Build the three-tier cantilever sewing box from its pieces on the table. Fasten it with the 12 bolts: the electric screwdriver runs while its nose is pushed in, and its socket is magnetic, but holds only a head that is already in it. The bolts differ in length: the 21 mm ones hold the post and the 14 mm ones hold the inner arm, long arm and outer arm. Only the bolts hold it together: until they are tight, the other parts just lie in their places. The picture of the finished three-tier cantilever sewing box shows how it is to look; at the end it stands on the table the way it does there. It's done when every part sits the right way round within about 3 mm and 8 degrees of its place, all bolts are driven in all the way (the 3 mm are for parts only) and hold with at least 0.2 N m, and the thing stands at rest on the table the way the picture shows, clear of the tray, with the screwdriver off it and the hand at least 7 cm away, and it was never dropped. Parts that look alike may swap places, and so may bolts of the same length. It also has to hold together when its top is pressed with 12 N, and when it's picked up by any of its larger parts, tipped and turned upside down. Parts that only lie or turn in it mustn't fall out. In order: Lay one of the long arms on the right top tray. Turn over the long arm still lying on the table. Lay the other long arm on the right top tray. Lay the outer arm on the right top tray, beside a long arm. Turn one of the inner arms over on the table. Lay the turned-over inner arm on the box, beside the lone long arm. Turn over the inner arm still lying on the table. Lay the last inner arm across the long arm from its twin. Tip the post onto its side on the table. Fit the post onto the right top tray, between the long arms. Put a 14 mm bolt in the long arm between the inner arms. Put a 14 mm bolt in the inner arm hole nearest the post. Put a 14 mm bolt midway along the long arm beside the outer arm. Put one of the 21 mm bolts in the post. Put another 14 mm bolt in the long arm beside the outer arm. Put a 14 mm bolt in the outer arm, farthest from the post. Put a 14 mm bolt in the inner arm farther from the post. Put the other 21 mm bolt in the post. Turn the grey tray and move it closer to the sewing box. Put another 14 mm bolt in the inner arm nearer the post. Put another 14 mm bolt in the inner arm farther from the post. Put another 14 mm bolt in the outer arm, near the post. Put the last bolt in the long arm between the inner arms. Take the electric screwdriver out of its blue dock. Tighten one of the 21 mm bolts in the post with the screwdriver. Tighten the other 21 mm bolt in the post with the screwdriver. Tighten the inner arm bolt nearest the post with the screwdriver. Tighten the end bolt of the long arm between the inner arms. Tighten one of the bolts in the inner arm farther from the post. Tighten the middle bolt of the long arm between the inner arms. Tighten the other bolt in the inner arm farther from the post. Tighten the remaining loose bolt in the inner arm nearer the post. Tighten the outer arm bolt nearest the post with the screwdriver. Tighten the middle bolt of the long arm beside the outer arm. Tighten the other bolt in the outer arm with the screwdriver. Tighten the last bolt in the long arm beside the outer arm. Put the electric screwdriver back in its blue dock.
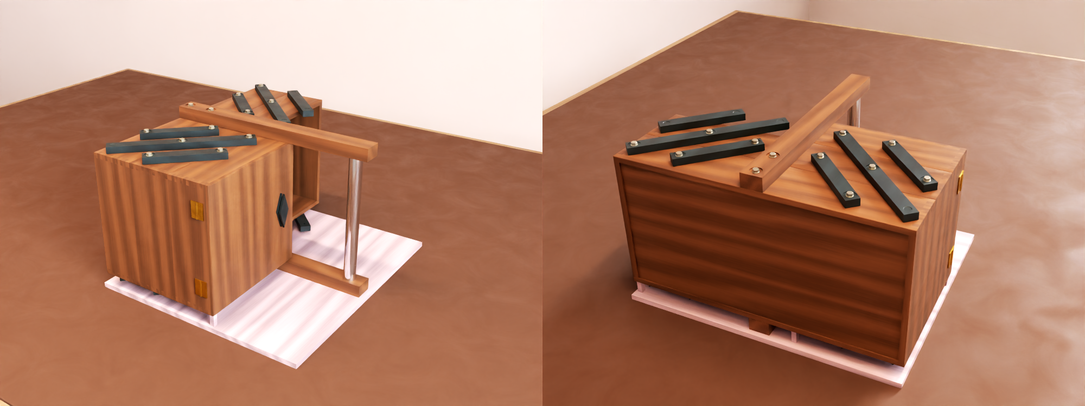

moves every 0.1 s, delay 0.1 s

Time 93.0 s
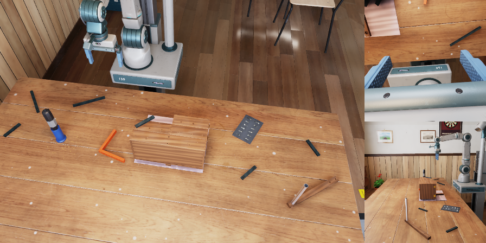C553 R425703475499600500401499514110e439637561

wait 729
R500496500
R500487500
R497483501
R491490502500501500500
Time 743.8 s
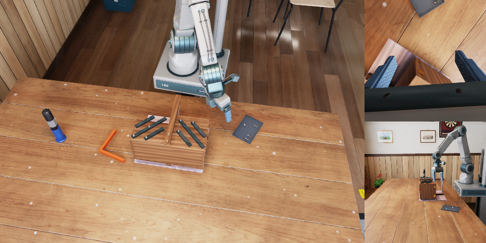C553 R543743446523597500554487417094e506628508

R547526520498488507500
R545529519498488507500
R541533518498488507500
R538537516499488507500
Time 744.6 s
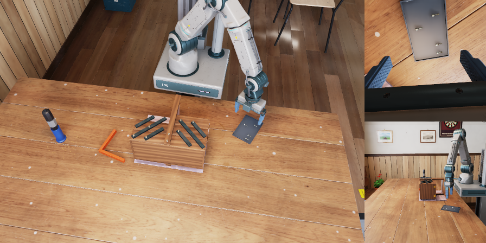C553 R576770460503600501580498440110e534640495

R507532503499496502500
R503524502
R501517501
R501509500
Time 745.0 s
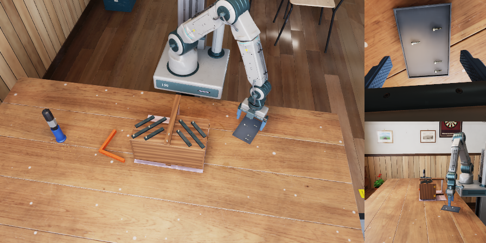C553 R579783462499600500583501445110e544648490

R500504500
hold
hold
hold
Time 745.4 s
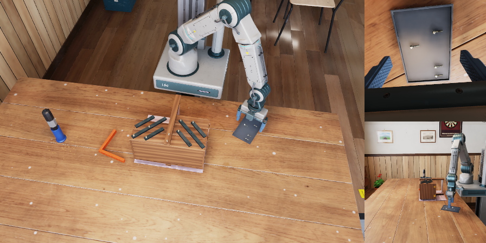C553 R580786462500600500583500445110e545650488

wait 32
R500501500
R500507500
R500515499
R499518499
R499515500500499500500
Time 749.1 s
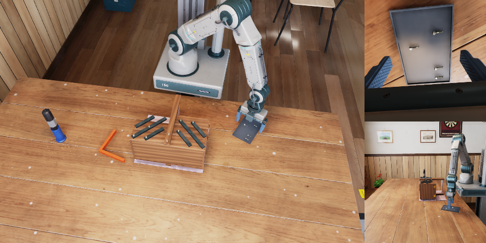C553 R580788462500600500583500445110e547652487

R500511500
R500508500
R500505500
hold
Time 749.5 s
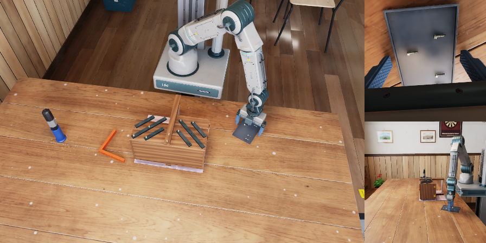C553 R580794462500600500584500445110e549655485

hold
R500500500500500500460
R500500500500500500460
R500500500500500500460
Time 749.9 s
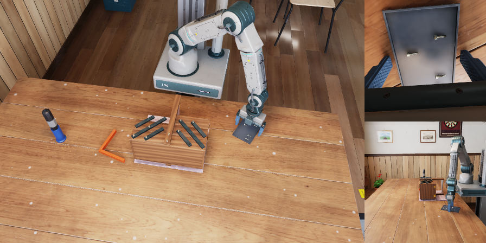C553 R580794462500600500584500445095e549656485

R499500500500500500490
R499500500500500500490
R500500500500500500490
hold
hold
R500500500
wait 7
R500495499
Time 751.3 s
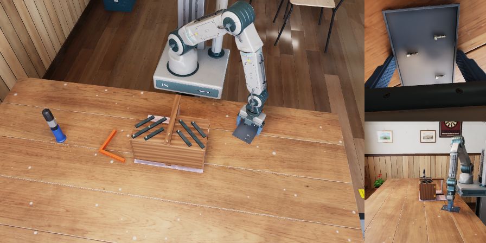C553 R579794462500600500584500445095e549655485

R500486499500501500500e496491508
R499481495500506499500
R497479492500512499500
R494485485500519500500
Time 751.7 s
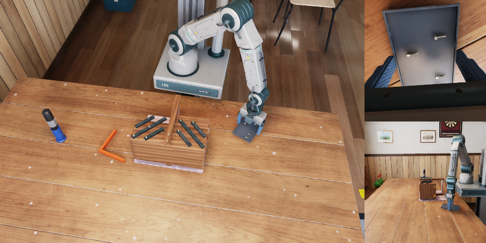C553 R579790461500600500581500441095e548653487

R493489481500524500500
R491493479499527500500
R491493478499528500500
R490495478500528500500
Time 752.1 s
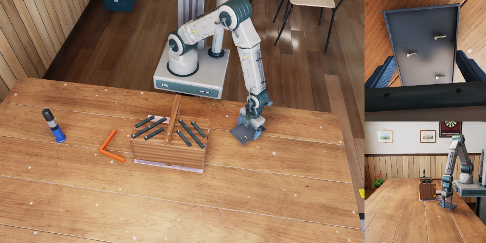C553 R576787452500600500552500415095e546652486

R490496478500528500500
R490497478500529500500
R491497478500529500500
R492498478500528500500e506507497
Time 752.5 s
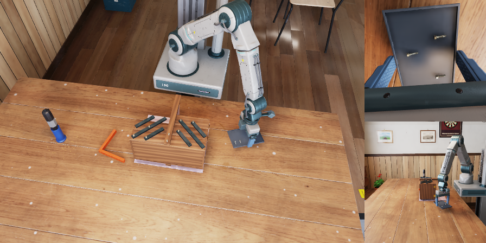C553 R573786445500600500519500402095e546653485

R491499478500528500500
R492499479499527500500
R491500479499527500500
R492501481500524500500
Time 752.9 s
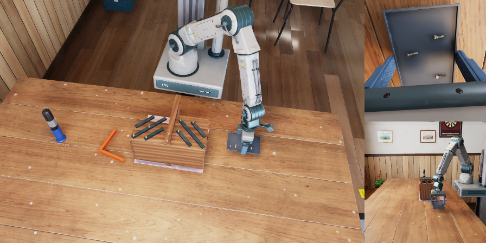C553 R570787436500600500479500402095e548656483

R493502483500520500500
R494504487500514500500
R496506490
R498508496
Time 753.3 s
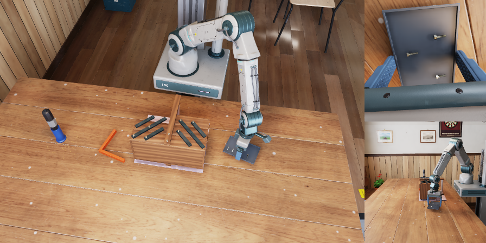C553 R568789429500600500455500411095e549660480

R499507499
R500506500
R499505500
R500503500500501500500
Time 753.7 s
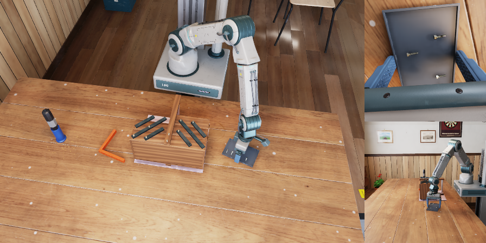C553 R568794428500600500455500411095e549663477

hold
hold
hold
hold
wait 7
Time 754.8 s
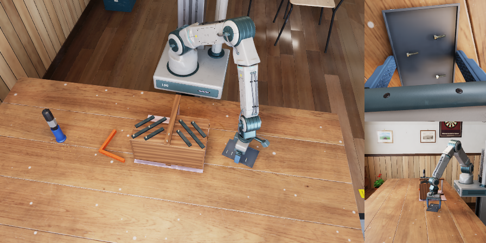C553 R568794428500600500454500411095e550664477

hold
hold
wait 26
R500497500
R500500499500500500514
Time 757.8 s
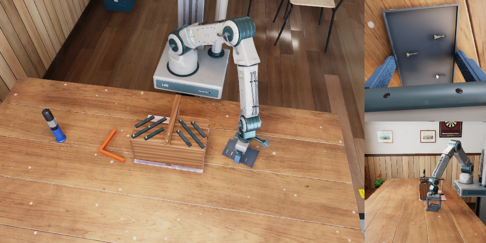C553 R568794428500600500454500411095e550664477

hold
hold
hold
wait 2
R500495501
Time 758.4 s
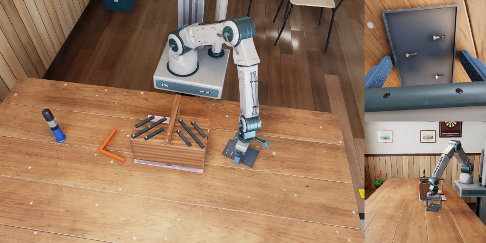C553 R568794428500600500454500411109e550664477

R499485501
R499477500498497501500
R499477499495491503500
R501478499493484505483
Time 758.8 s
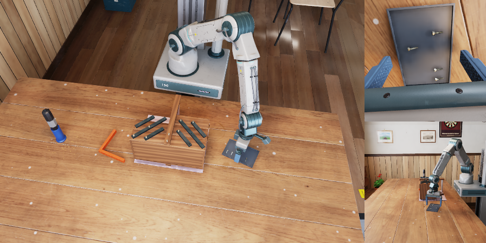C553 R567788428499600499457498410109e549660479

R501478498491479507500
R501477499489476509469
R503477500489475511500
R505477502490476512483e519491535
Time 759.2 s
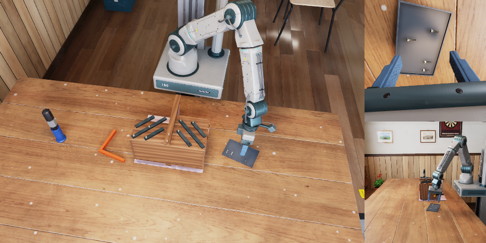C553 R567779428492598484486483402076e551654488

R507478502490476513500
R509481504491476514484
R512484506491477516500
R514492506492478517483
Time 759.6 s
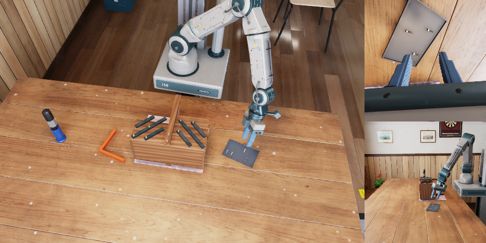C553 R570771429483593467523471407043e558651502

R516502506492478518500
R513511503493478518487
R509517500494479519500
R504520497494480520500
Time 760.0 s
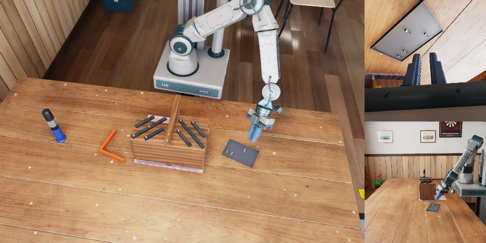C553 R576773430473581449561473425013e572660517

R502521495495481521500
R500519494495482520500
R498516494496485518500
R498514495497488516500
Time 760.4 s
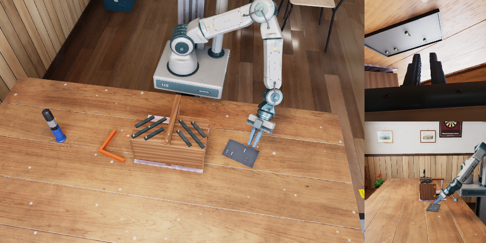C553 R576780428467570437581487443013e582672523

R498512495497490514500
R498511495498493510500
R497511496499496506500
R498509497
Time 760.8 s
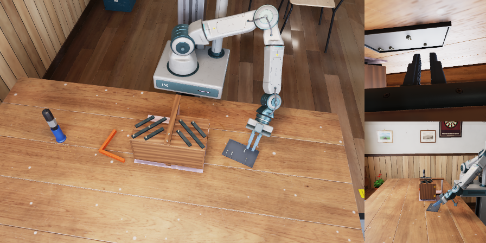C553 R575785426464562431588500453013e588684527

R499505498
hold
hold
hold
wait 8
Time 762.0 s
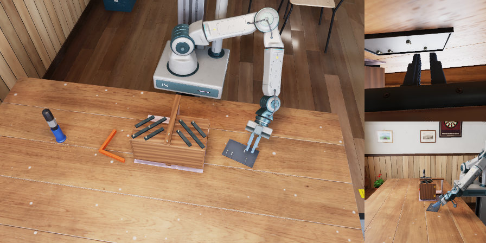C553 R575786425463562430589501454013e589686527

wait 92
R498501498
R495503491500499500500
R492506485
R491507483499498500500
R493508486
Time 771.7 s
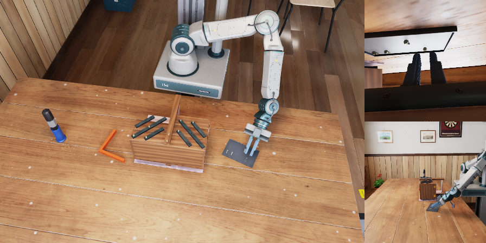C553 R573788421464562430589501455013e590688525

R496509493
R498508497
hold
R500501500
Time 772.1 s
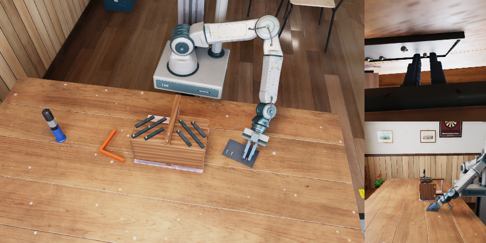C553 R571791418465561429590501456013e591693523

R500501500501500499487
hold
hold
hold
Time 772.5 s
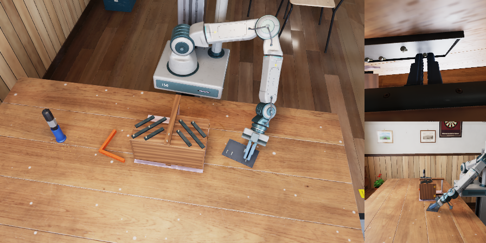C553 R572791418465562429590500456006e591693522

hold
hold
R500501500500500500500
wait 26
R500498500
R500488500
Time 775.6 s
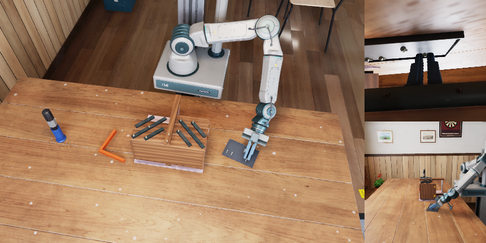C553 R572791418465561429590500456006e591693523

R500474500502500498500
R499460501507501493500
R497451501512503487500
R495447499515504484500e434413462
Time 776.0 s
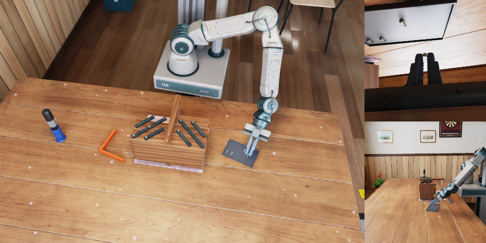C553 R572780418469567433589497455006e586681520

R492446498516505483500
R488446496517505483500
R483445493517505483500
R477448491517505484500
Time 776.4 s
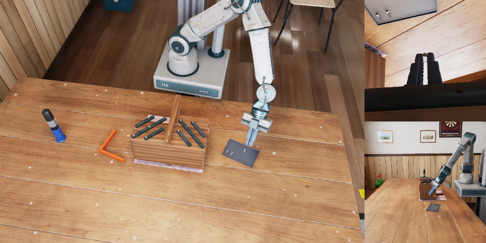C553 R567756417484588455584487447006e548644502

R473453491518505484500
R466459490518505484500
R460465489518505484500
R455473489519505485500e460497485
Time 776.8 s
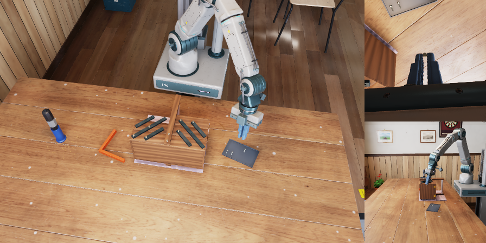C553 R556741414499597474577484438006e528637497

R451480490519506485500
R448488491520506486500
R445495493520506486500
R445502495520505487500
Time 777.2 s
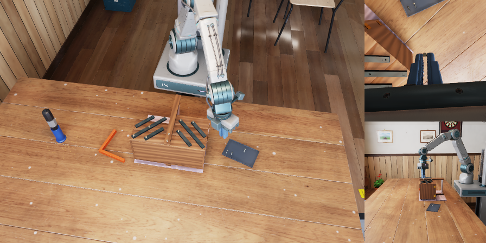C553 R537733410517599500569488429006e513637489

R447507498519505488500
R452511501518505489500
R458513503515504491500
R466515503511503494500
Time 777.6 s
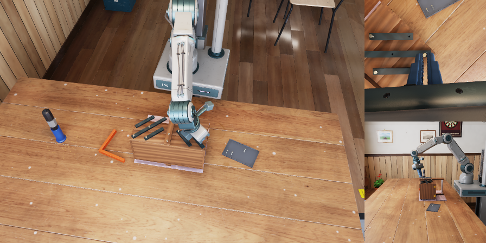C553 R516736410534591523562497422006e500645477

R474515502506501497500e489513487
R483514501
R490512501
R495507501
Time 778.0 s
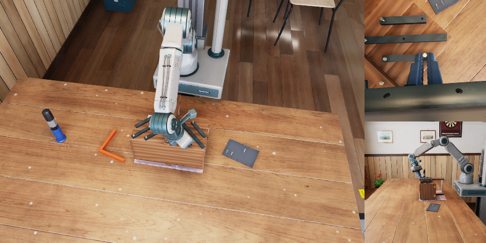C553 R507742410538588530561500421006e495650470

hold
hold
hold
hold
hold
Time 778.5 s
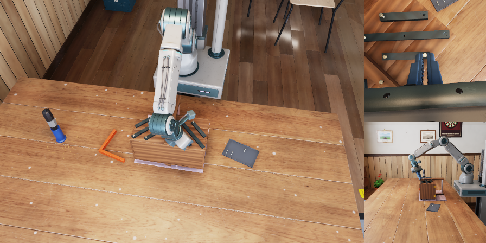C553 R506743410538588530561500421006e494651470

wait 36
R500502500
R500505500
R501507500
R500507500
R500505500
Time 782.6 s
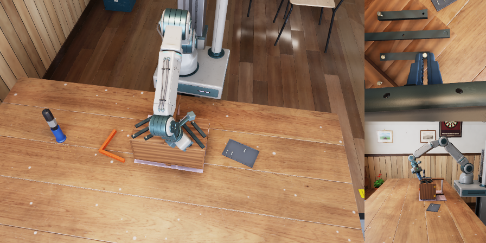C553 R506745410538588530561500421006e494652469

R500503500
R500502500
hold
hold
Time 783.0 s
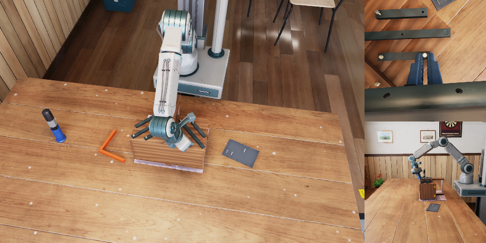C553 R506746410538588530561500421006e494652469

R500500500
R500501500
hold
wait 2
R500501500
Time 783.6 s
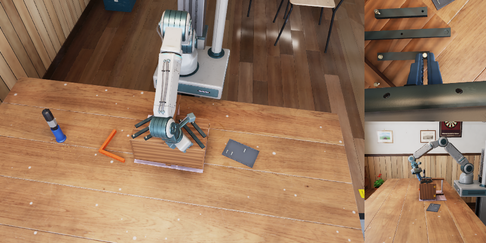C553 R506747410538588530561500421006e494652469

R500502500
hold
hold
hold
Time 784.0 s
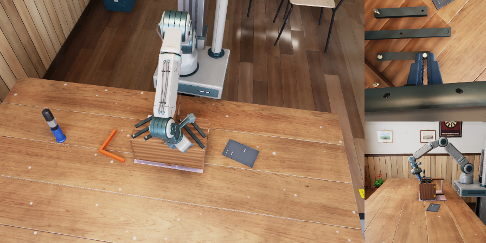C553 R506747410538588530561500421006e494652469

hold
hold
hold
hold
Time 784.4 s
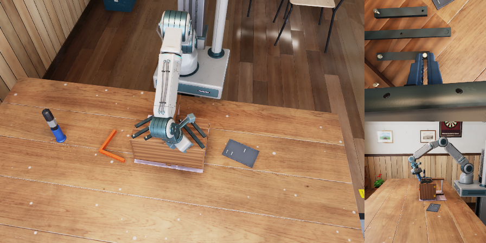C553 R506747410538588530561500421006e494652469

hold
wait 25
R500500500500500500514
R500500500500500500507
hold
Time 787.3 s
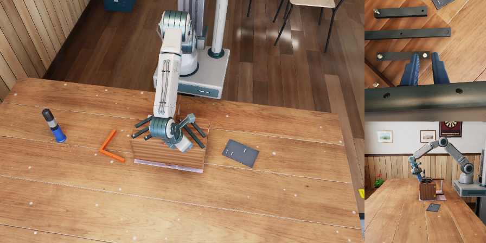C553 R506747410538588530561500421017e494652469

hold
hold
hold
R500495501
